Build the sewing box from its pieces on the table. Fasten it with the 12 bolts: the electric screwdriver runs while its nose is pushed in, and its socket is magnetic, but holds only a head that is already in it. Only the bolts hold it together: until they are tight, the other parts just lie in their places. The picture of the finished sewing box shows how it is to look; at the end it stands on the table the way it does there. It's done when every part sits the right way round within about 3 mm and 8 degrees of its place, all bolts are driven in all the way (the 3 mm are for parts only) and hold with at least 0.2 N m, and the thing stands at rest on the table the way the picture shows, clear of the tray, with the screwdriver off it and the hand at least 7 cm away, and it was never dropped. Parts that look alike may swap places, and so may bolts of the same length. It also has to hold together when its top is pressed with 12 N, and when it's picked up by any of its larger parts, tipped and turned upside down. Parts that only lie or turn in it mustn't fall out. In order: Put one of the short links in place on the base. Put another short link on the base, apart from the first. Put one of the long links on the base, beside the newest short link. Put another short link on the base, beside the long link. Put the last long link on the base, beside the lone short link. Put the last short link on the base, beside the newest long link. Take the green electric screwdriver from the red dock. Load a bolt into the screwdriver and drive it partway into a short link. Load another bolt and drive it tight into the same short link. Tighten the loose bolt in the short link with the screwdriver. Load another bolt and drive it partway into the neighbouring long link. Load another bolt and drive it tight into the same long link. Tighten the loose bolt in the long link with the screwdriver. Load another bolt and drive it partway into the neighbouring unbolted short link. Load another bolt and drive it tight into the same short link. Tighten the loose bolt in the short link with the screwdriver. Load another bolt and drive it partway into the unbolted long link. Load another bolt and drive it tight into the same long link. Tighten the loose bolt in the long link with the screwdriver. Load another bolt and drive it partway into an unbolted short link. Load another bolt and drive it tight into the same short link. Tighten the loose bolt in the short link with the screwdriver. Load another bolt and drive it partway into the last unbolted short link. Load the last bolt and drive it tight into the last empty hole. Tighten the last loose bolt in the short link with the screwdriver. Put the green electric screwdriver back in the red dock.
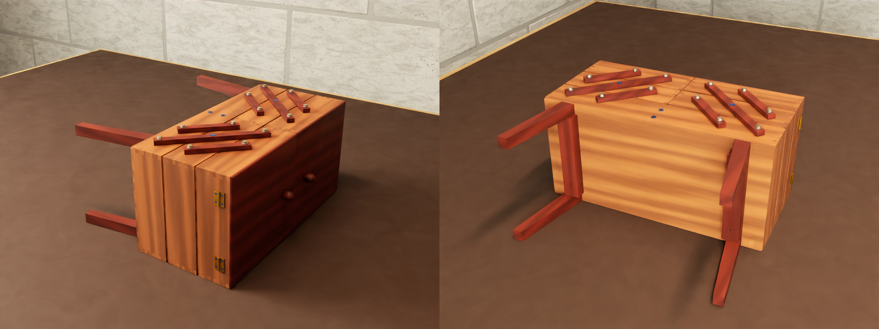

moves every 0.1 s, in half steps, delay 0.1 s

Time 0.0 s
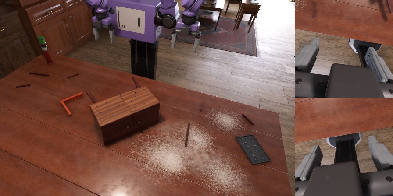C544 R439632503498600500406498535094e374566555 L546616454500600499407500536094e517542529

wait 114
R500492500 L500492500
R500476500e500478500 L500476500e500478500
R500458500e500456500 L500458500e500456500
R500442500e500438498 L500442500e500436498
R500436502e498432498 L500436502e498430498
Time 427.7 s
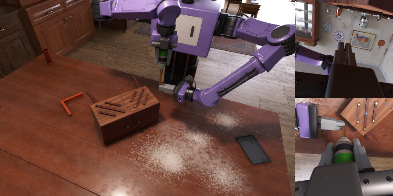C544 R518611413498600500400498510037e452576462 L516643414412515545454499411016e625578406

hold
R502494502 L506500499
R502490502 L517498495
R498488500 L528498489496500501500
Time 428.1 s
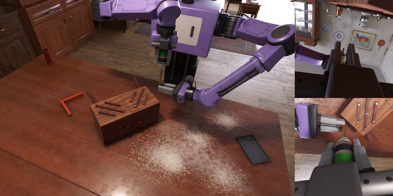C544 R518611414498600500400498510037e452575462 L517643414412515545454500411014e625578406

R491490494 L537498486486502502500
R482494489 L546504482471504501500
R476496488 L556514479457508501500
R472500485 L570526474445510499500
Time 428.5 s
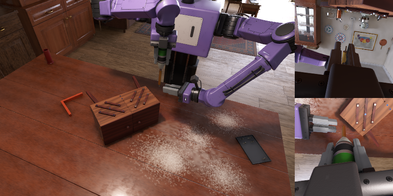C544 R516610412498600500400498510037e451575463 L524643411413520544453488413014e630575408

R467504482e489516504 L582534470435514499500
R461508479 L591540467427518497500
R457510476 L595544466425522499500
R454512476 L595546466425524497500
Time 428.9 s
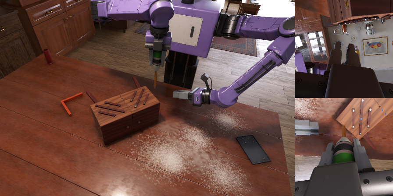C544 R511611409498600500400498510037e450577463 L536648408416535541447463424014e635572412

R450514473 L598548464426528495500
R446514470e485524505 L598548462426530493500
R444516470 L599550458428534493500
R444516470 L597550458430538492496
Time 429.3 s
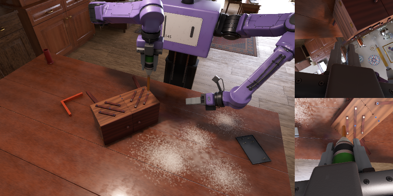C544 R502614404498600500400498510037e447581464 L553657402424555534435437457014e643568418

R444518470 L599550458431540490500
R444516470 L598550460433542490500
R444516470 L602550463433544488500
R446516470e494524501 L604550465437548487500
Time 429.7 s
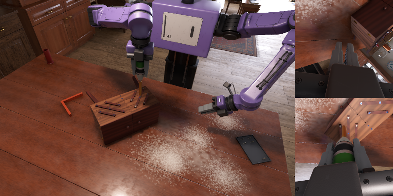C544 R493617399498600500400498510037e445584465 L569665396434570527427432498010e647566421

R450516473 L604550465438550485500
R452516473 L602550463440552483500
R454516476 L602552463442552482500
R459516479 L602550461445554480500
